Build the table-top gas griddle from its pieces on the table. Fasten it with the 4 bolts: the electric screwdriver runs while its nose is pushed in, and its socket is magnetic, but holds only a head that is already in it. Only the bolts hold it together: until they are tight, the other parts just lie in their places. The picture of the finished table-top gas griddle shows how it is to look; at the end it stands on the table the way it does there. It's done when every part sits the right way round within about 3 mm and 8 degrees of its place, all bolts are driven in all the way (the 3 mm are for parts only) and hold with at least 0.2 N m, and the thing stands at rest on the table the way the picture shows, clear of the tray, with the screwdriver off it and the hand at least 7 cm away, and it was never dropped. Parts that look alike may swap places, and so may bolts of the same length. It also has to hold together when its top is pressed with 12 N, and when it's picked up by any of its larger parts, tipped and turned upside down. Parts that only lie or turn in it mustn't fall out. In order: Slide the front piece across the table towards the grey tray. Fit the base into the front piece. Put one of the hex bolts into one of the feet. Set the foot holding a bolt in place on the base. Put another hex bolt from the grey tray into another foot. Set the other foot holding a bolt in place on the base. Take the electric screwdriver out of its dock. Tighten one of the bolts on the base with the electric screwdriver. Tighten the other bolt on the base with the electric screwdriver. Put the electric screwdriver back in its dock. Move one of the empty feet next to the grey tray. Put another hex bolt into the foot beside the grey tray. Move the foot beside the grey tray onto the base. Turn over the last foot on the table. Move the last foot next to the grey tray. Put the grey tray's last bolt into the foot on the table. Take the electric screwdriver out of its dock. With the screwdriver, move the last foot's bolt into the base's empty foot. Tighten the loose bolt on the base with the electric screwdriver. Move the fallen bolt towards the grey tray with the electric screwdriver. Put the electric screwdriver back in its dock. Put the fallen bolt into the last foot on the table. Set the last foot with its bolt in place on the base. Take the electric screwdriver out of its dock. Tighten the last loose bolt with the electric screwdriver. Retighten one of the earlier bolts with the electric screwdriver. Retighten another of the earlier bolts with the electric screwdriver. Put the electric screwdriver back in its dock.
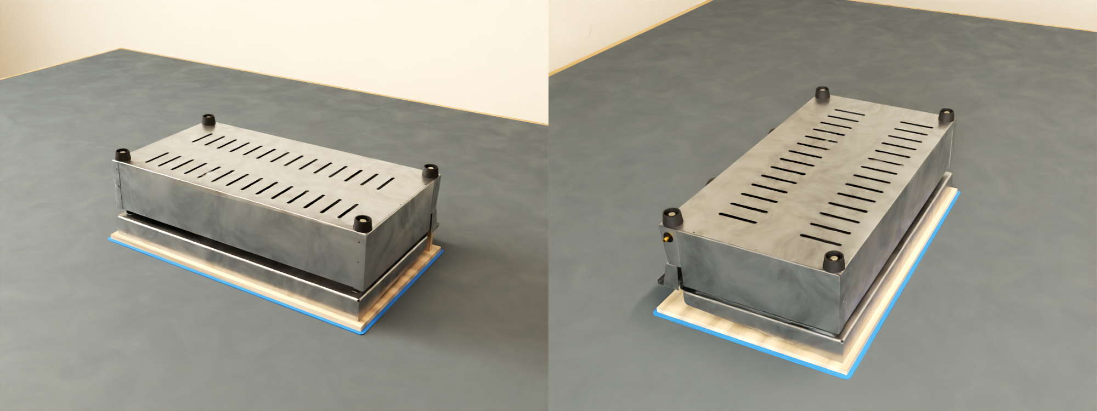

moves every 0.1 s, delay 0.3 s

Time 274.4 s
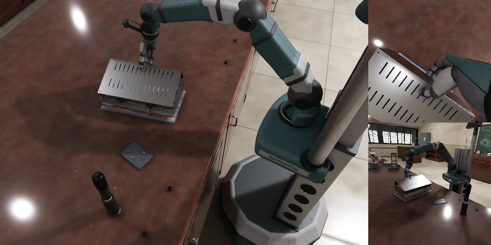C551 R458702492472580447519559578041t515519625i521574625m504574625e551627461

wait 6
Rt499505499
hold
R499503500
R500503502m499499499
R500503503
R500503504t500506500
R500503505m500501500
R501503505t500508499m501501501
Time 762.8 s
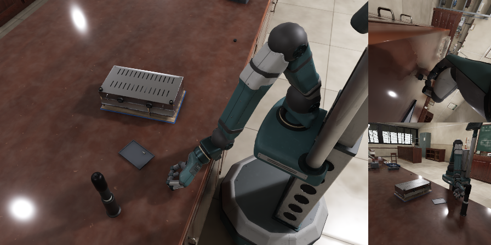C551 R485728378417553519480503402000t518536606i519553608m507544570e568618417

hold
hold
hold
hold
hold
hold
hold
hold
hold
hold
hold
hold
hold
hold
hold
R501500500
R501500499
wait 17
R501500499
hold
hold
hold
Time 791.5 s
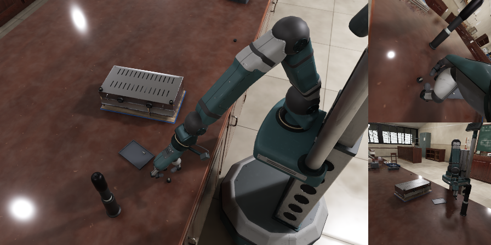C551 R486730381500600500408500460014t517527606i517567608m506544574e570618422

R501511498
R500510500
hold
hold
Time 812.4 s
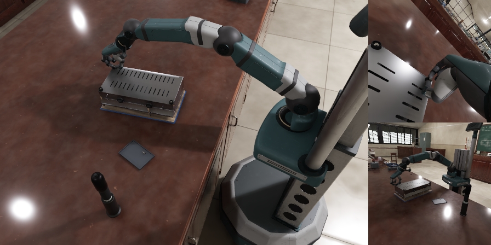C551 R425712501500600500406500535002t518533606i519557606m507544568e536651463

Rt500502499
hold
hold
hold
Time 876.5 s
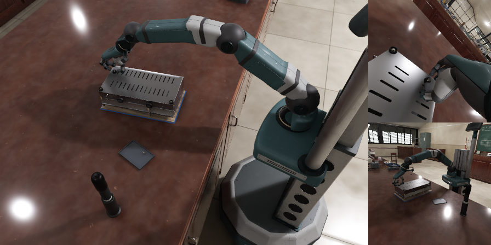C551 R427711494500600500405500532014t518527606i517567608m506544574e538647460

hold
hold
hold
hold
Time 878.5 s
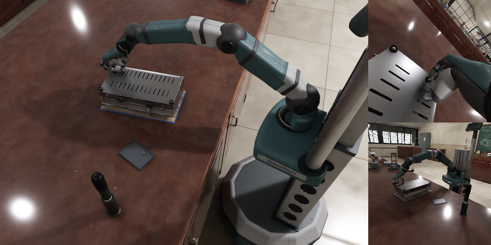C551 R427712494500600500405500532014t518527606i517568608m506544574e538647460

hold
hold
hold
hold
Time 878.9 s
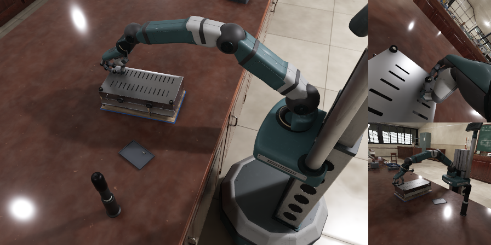C551 R427712494500600500405500532014t518527606i517567608m506544574e538647460

hold
hold
hold
hold
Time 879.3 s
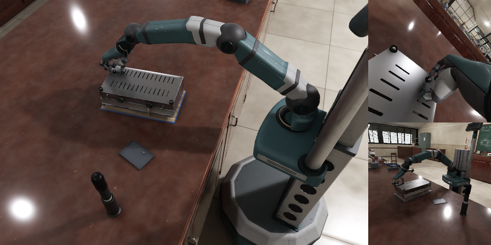C551 R427712494500600500405500532014t518527606i517567607m506544574e538647460

hold
hold
hold
hold
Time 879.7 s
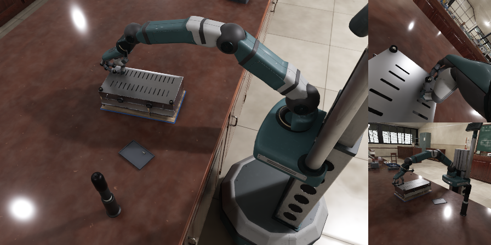C551 R427712494500600500405500532014t518527606i517567607m506544574e538647460

hold
hold
hold
hold
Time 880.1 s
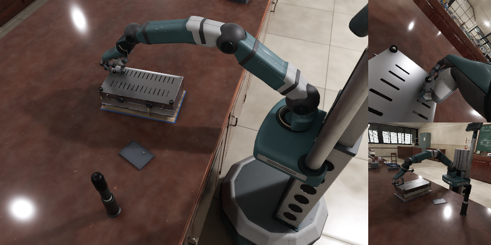C551 R427712494500600500405500532014t518527606i517567607m506544574e538647460

hold
hold
hold
hold
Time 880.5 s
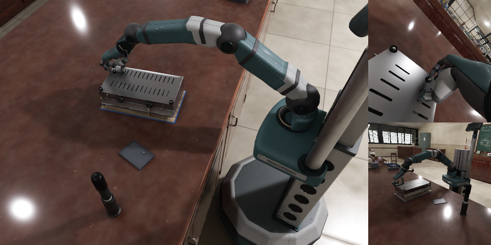C551 R427712494500600500405500532014t518527606i517567607m506544574e538647460

hold
hold
hold
hold
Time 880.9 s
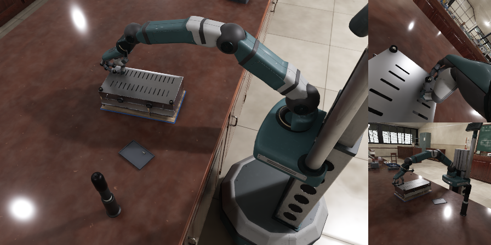C551 R427712494500600500405500532014t518527606i517567607m506544574e538647460

hold
hold
hold
hold
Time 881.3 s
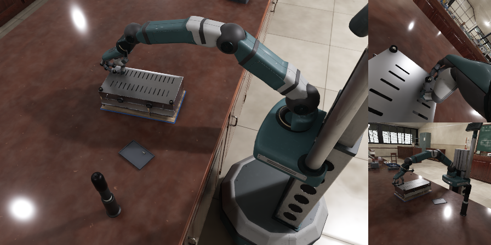C551 R427712494500600500405500532014t518527606i517567607m506544574e538647460

hold
hold
hold
hold
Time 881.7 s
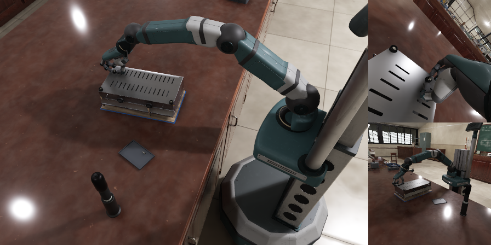C551 R427712494500600500405500532014t518527606i517567607m506544574e538647460

hold
hold
hold
hold
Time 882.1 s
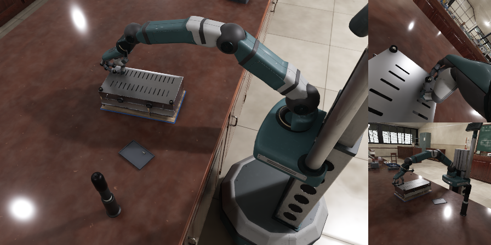C551 R427712494500600500405500532014t518527606i517567607m506544574e538647460

Rt500503500i500497500
Rt500505500i500495500
hold
Ri500495500
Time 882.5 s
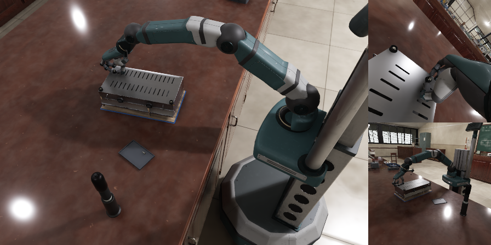C551 R427712494500600500405500532013t518527606i518567608m506544574e538647460

Ri500495500
Rt500501500i501495500
Rt500502500i501495500
Rt500503500i500495500
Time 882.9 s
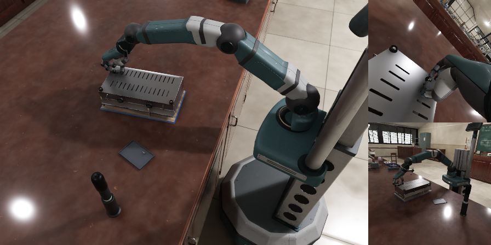C551 R427712494500600500405500532005t518532606i518560608m506544574e538647460

Rt500501500i499499500
Rt500503499i500497499m500500499
R500501499m500500497
hold
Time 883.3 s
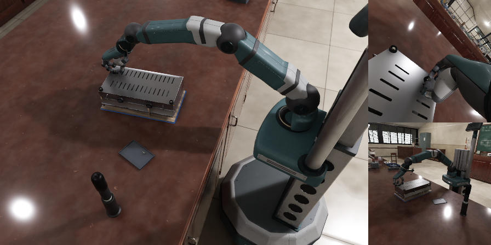C551 R427712494500600500405500532004t517532607i518557608m506544574e538647460

Rt500502499i500498499m500500497
Rm500500497
Rt500502500m500500497
Ri500499500
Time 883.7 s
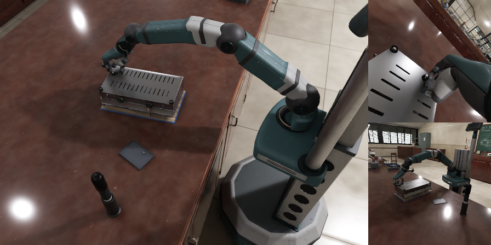C551 R427712494500600500405500532000t517535606i519554607m506544571e538646460

hold
Rt500501500i500499500
Rt500501500i500499500
Ri500499500
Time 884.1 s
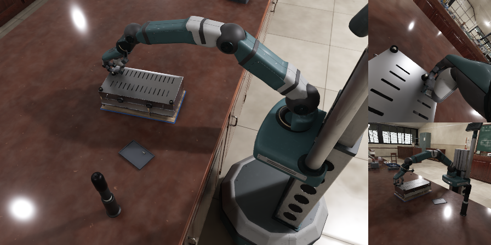C551 R427712494500600500405500532000t517537606i519553607m506544568e538646460

Rt500501500i500499500
Rt500502500i500499500
Ri500499500
Ri500499500
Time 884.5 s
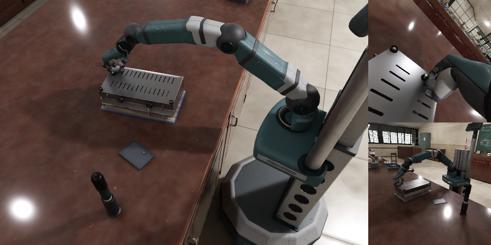C551 R427712494500600500405500532000t518537606i519552607m506544568e538646460

Rt500501499i500498499
Rt500501499
Rt500501500
Ri500499500
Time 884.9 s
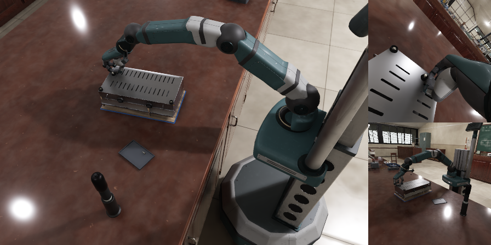C551 R427712494500600500405500532000t518539605i519551607m506544568e538646460

Rt500501500
hold
Rt500502500i500499500
hold
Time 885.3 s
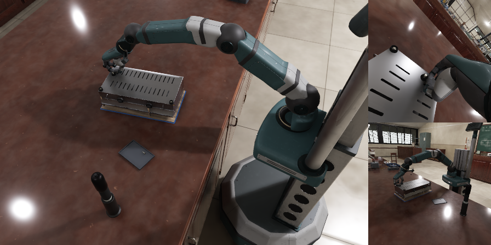C551 R427712494500600500405500532000t517539606i519550607m506544568e538646460

hold
Rt500502499
hold
hold
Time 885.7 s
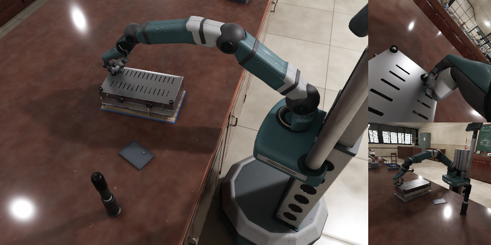C551 R427712494500600500405500532000t517540606i519550607m506544568e538646460

hold
Rt501502499
hold
hold
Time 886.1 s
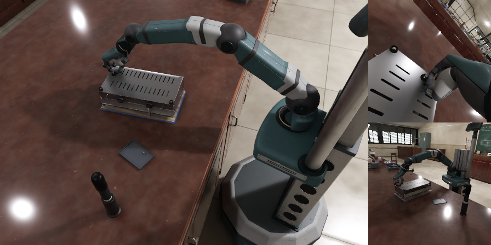C551 R427712494500600500405500532000t517540606i519550607m506544568e538646460

hold
hold
hold
hold
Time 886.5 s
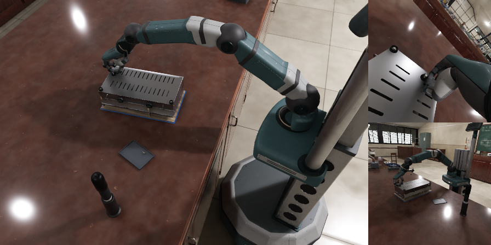C551 R427712494500600500405500532000t518540606i519550607m506544568e538646460

hold
hold
hold
hold
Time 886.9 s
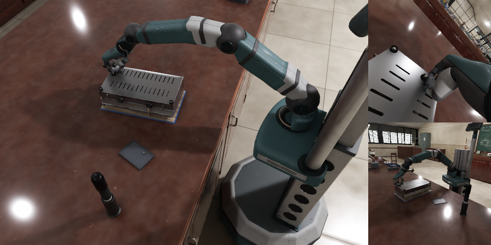C551 R427712494500600500405500532000t518540606i519550607m506544568e538646460

hold
hold
hold
hold
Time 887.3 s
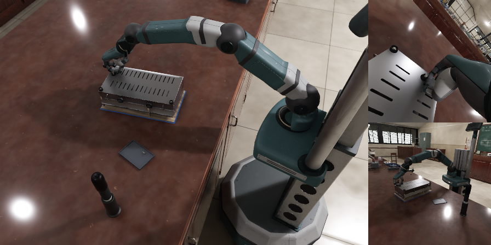C551 R427712494500600500405500532000t518540606i519550607m506544568e538646460

hold
hold
hold
hold
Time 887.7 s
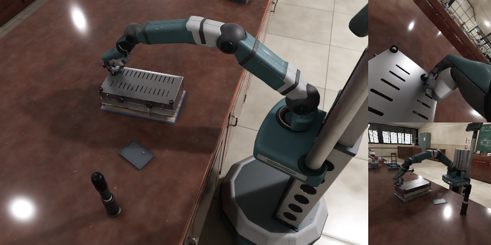C551 R427712494500600500405500532000t518540606i519550607m506544568e538646460

hold
hold
hold
hold
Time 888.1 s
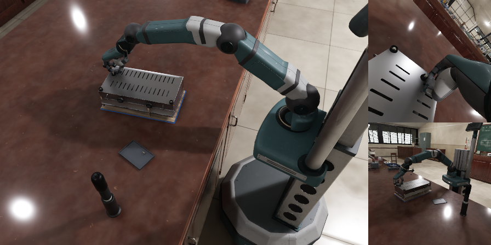C551 R427712494500600500405500532000t518540606i519550607m506544568e538646460

hold
Rt500501499i500500499
R500500501t500496501i499506500m500499502
Rt499490501i498514501m500499505
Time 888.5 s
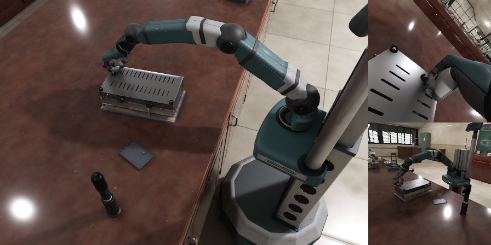C551 R427712494500600500405500532000t518540606i519550607m506544568e538646460

Rt500487501i498516501m500500506
Rt500490500
hold
hold
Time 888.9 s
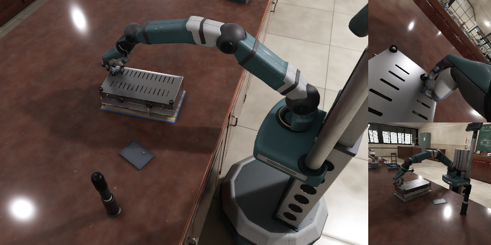C551 R427712494500600500405500532010t517529607i518565608m506543573e538647460

hold
hold
hold
R500499500
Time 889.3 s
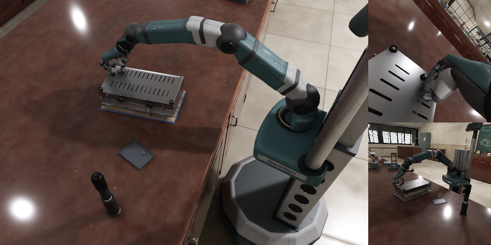C551 R427712494500600500405500532015t518526607i517567608m506544574e538647460

R500497500
R500494500
R500491500
R501488500
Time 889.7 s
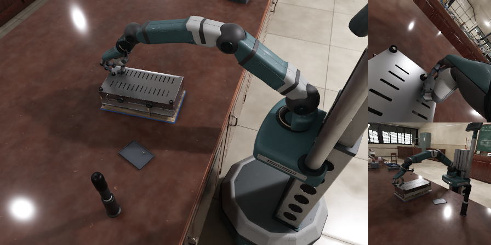C551 R427711494500600500405500532015t518526607i517567608m506544574e538647460

R501484500
R500482500
R499482500
R500485500
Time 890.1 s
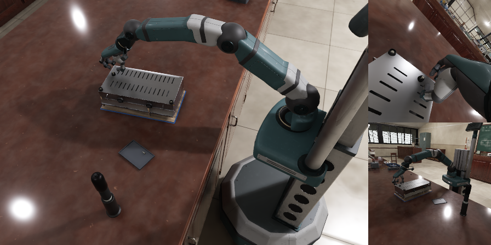C551 R427707494500600500405500532015t518526607i517567608m506544574e539646460

R500488500
R500492500
hold
hold
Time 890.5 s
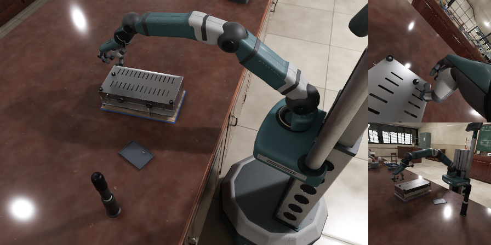C551 R427700494500600500405500532015t518526607i517567608m506544574e539645460

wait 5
Rt500496506i499506508m499500507
Rt500485515i500519516m499506526
Rt500472516i501531515m498531544
Rt500469509i502528506m501556540
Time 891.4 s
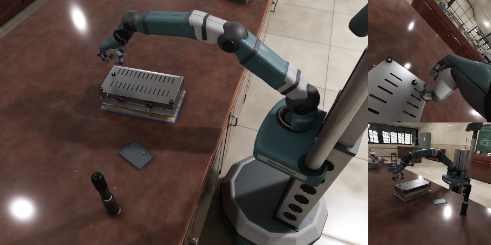C551 R427699494500600500405500532016t518525608i517569611m506543576e539645460

Rt499477502i502510501m500550523
Rt498489499i502505499m499533505
Rt498496499m499515500
hold
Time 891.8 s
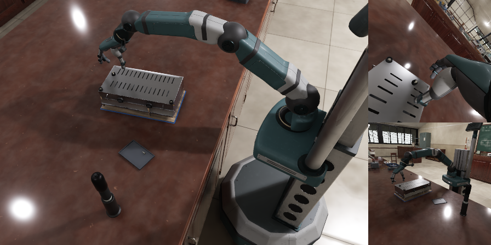C551 R427699494500600500405500532091t517492624i519603625m505592625e539645460

Ri501501500
hold
hold
hold
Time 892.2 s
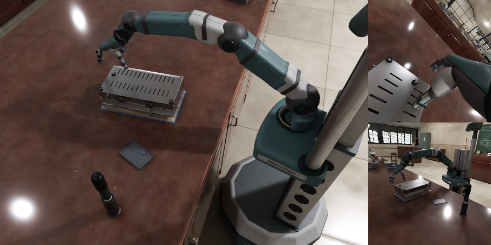C551 R427699494500600500405500532096t516488623i521606624m504606626e539645460

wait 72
R500500499t500513501i500492501m500492499
R500501497t500517501i500488501m500488499
R500503494500499500500t500514501i500486501m500488500
R500503493t500512500i500488500m500487501
R500503493500499500500t499513500i500488500m500487501
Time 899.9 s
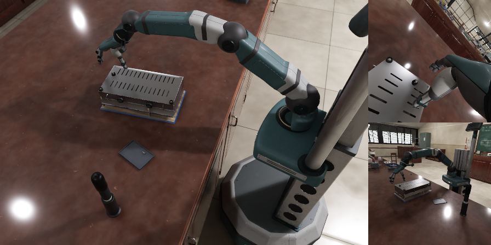C551 R427700493500600500405500532085t516499624i521598625m504599625e539645460

R500503492500499500500t500513500i500489500m500488500
R500504492500498500500t500511500i500488500m500488500
R499506494t500509500i500488500m500488500
R499509496t500503499i500497499m500498499
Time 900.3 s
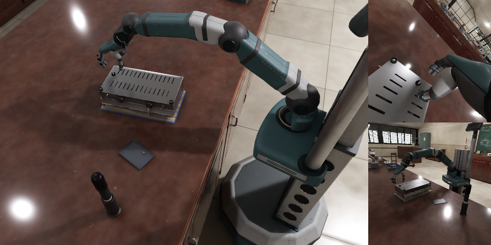C551 R427701490500600500405500530053t515514624i521582626m505583626e540644458

R499510497t501517496i500489497m500494498
R499509499t503530491i499481495m500489497
R500509500t503534487i499477493m500486496
R500509501t502522491i499484495m500489497
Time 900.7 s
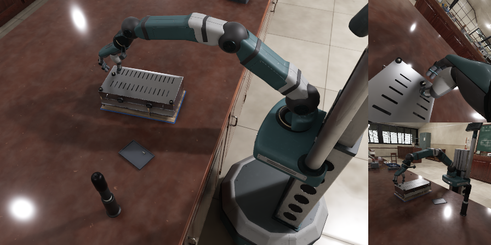C551 R426704488500600500404500529033t515525623i521571624m505574625e539644458

R500506500t498477508i501513505m500505503
Rt499473510i501514505m500507504
hold
hold
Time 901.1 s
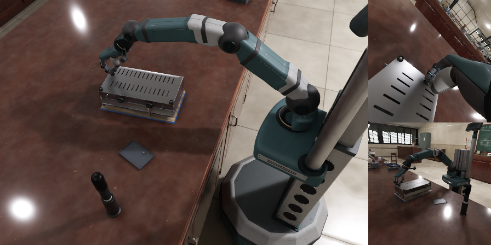C551 R426706488500600500404500529007t515541620i521560624m504565624e539644458

Ri500502500m500501500
hold
hold
hold
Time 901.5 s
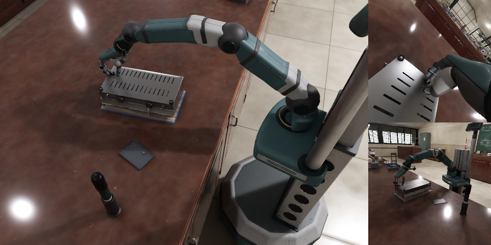C551 R426707488500600500404500529029t515525625i521569626m504569626e539645458

hold
hold
hold
hold
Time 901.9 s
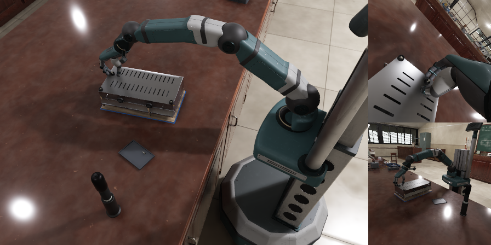C551 R426707488500600500404500529030t515524625i521569625m504569625e539645458

hold
hold
hold
hold
